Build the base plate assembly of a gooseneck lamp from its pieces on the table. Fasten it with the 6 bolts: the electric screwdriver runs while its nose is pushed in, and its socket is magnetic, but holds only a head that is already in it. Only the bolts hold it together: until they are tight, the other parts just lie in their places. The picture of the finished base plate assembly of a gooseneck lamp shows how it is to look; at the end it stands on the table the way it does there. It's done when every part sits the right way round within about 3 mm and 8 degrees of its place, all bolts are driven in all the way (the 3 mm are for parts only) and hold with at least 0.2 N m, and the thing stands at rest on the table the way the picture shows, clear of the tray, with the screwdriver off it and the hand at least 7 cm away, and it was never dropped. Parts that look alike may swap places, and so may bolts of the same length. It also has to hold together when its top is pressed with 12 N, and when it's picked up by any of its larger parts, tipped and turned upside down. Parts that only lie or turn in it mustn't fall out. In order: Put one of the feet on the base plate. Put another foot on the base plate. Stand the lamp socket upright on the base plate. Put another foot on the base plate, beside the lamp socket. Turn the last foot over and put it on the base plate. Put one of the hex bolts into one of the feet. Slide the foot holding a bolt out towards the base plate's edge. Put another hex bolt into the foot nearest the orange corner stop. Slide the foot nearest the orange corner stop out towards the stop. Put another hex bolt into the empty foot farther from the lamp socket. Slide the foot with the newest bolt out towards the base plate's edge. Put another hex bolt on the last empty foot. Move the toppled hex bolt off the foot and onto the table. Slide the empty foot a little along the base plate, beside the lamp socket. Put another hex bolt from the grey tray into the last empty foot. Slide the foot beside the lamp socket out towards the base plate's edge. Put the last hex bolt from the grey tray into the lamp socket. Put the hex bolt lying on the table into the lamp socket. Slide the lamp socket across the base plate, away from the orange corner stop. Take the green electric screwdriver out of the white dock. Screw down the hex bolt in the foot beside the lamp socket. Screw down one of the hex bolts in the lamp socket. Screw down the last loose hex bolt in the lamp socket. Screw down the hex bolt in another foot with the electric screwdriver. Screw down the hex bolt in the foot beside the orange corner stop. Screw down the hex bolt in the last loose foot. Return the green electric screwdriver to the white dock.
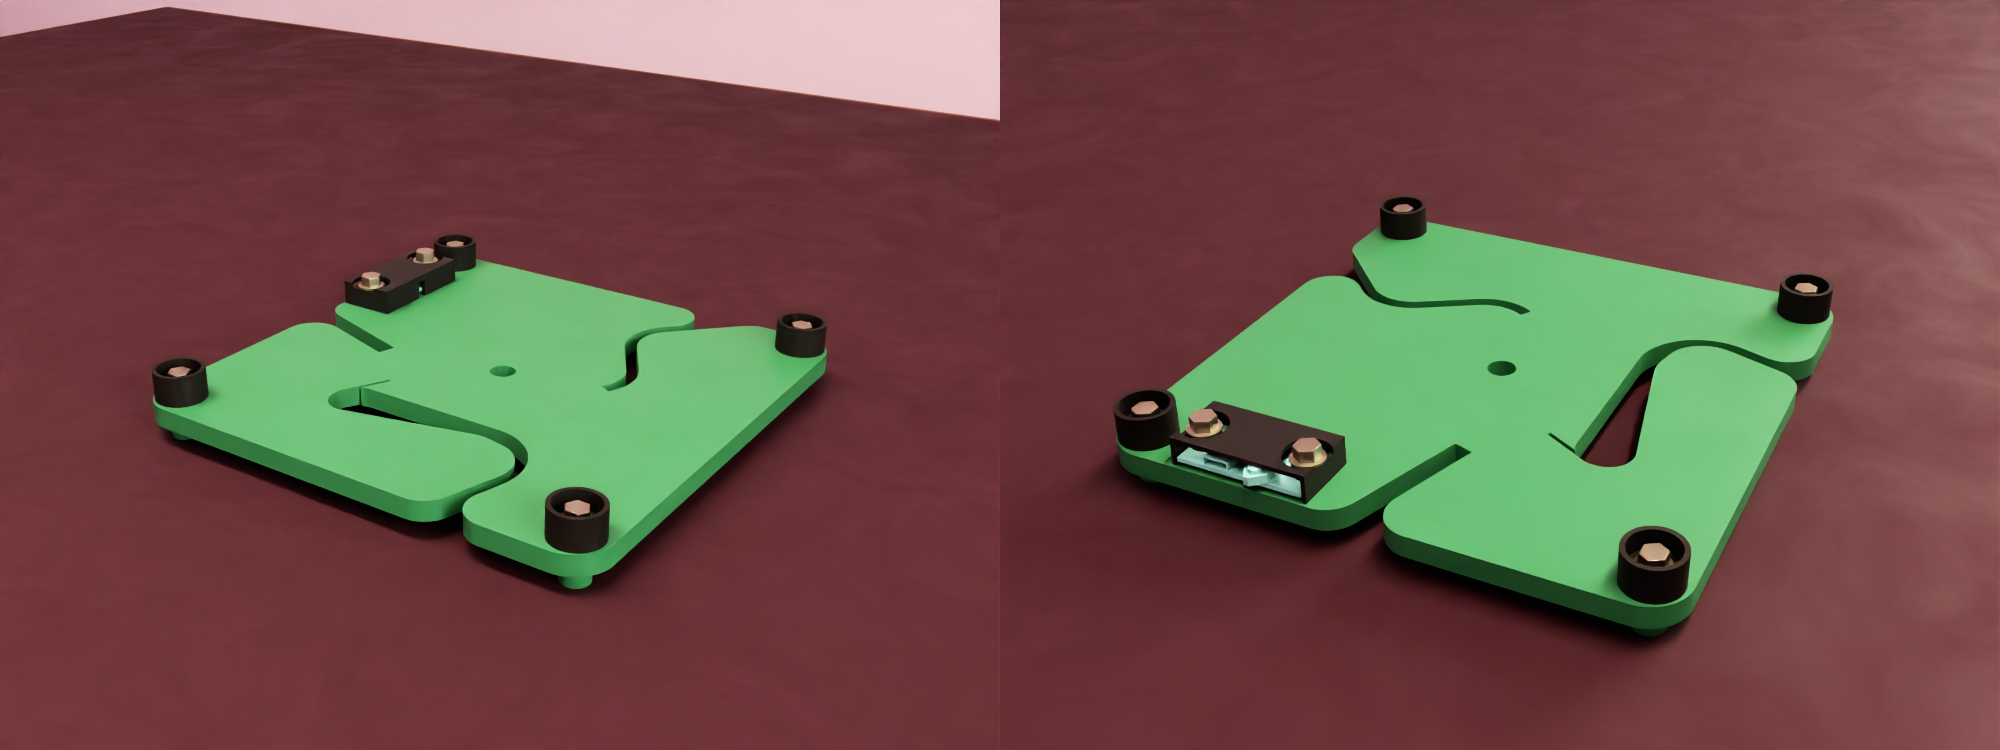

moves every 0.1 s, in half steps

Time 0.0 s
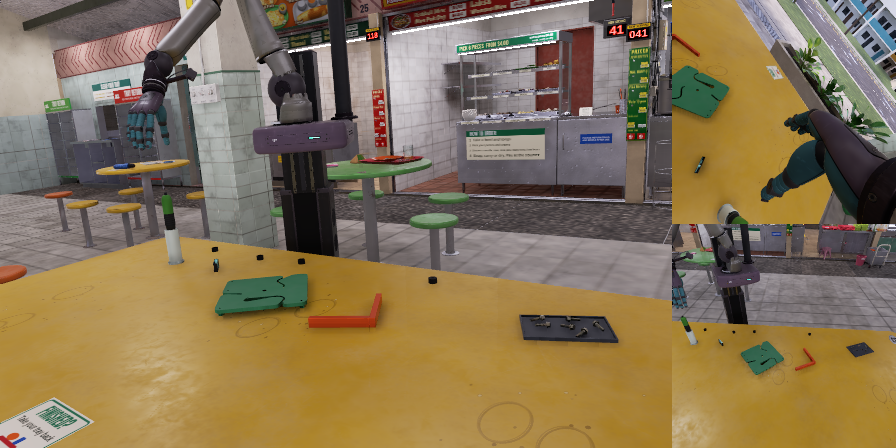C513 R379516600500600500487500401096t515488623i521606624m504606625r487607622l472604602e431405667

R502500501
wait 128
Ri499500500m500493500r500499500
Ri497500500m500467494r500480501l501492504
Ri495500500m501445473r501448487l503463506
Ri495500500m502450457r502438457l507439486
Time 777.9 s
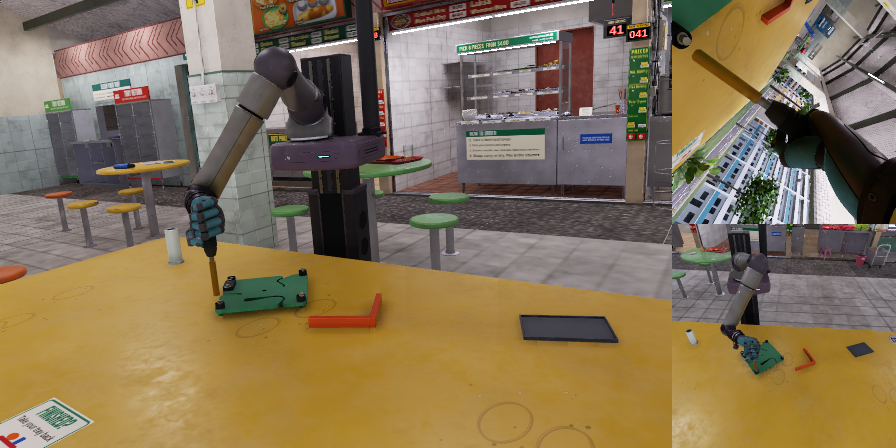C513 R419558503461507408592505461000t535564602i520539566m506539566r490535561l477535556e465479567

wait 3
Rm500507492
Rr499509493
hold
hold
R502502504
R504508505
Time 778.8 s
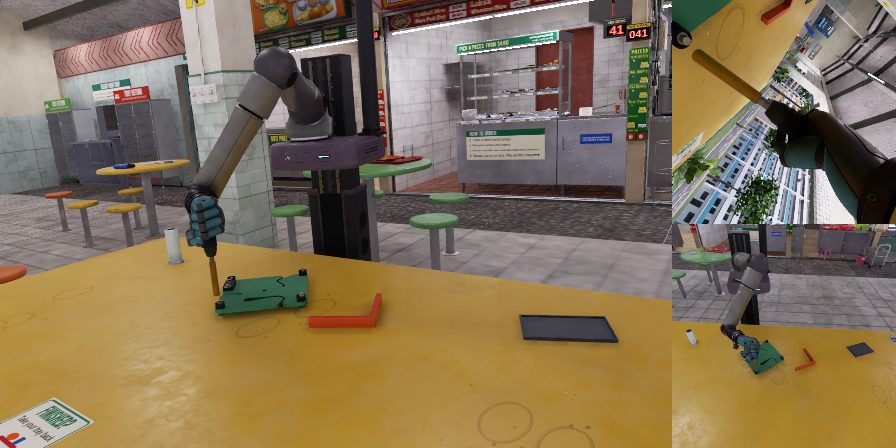C513 R419558503461507408592505461000t535564602i520539566m506539565r490536561l477535555e465479567

R506514506
R504514508499500497500
R503512507
R501508506m499507493
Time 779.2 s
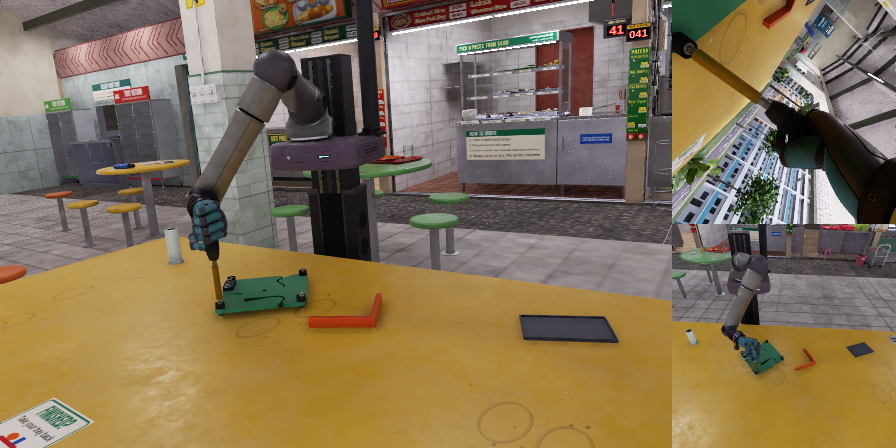C513 R420561503461507408592504461000t535564602i520539566m506539565r490536561l477535555e465481567

R501504503
R501502503r499509492
R499502502i500506492
hold
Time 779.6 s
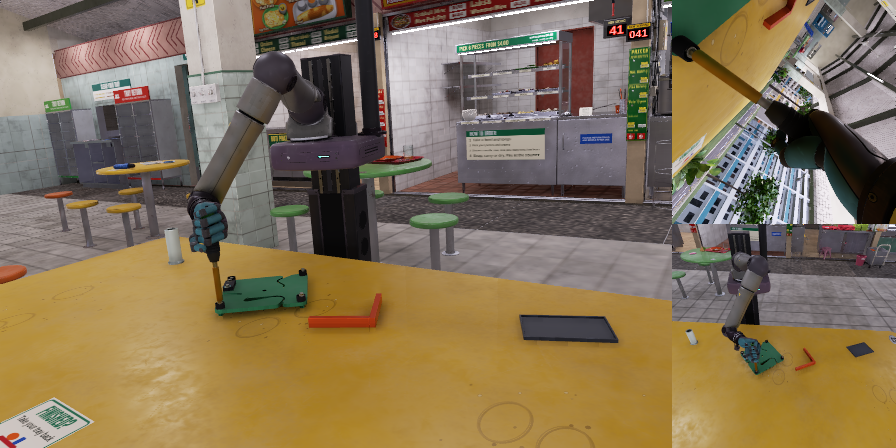C513 R420561504461507408592504461000t535564602i520539566m505539566r490536561l477535555e465481567

R497504501
R496504499
hold
R497506501m500507492r499508491
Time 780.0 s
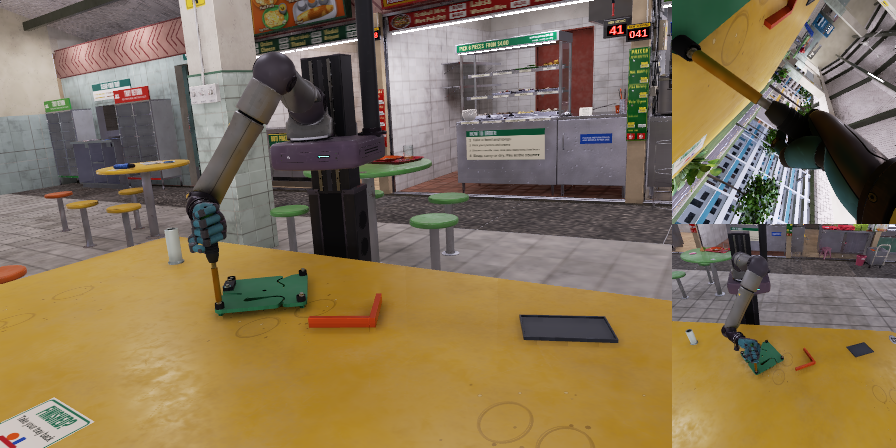C513 R419562503461508408592504461000t535564602i520539566m505539566r490536561l477535555e464481567

R499506502i501506492
R499508502
R500508500
R500508500
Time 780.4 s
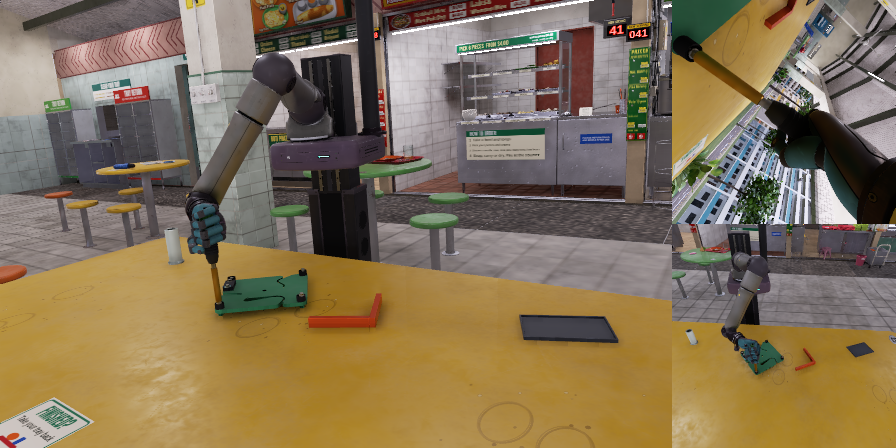C513 R419562503461508408592504461000t535564602i520539566m505539566r490535560l477535555e464482567

R499508502499500502500
R499508504m501507493r499509493
R501510506
hold
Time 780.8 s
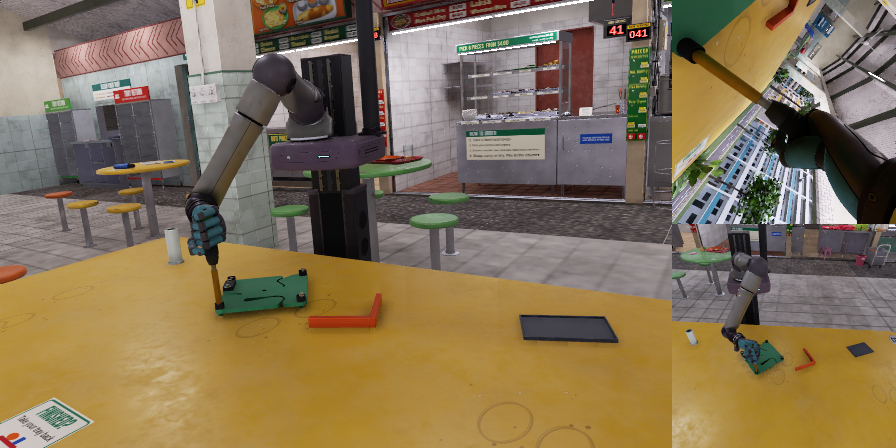C513 R419563503461508408592504461000t535564602i520539566m506539566r490535560l477535555e464482566

R499506504
Rm500507492l502507495
hold
R501506503
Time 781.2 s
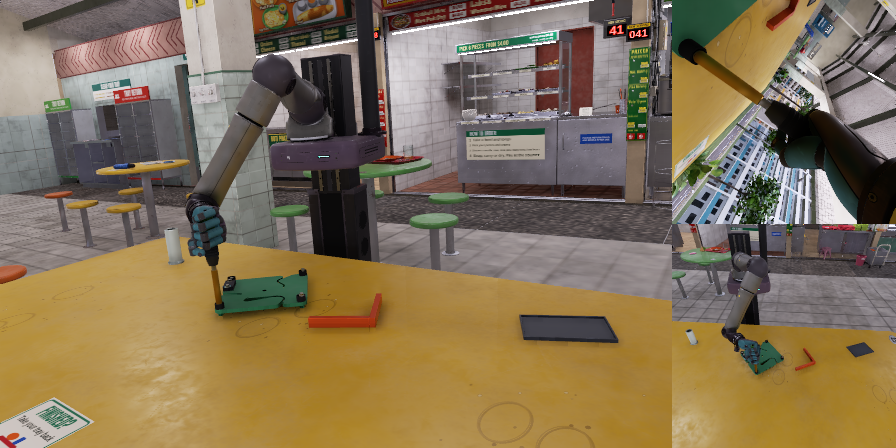C513 R419563503461508408592504461000t535564602i520539566m506539566r490535560l477536556e464483566

Rr500509493
R499506504m499507492
Rl501506495
Rr499509494
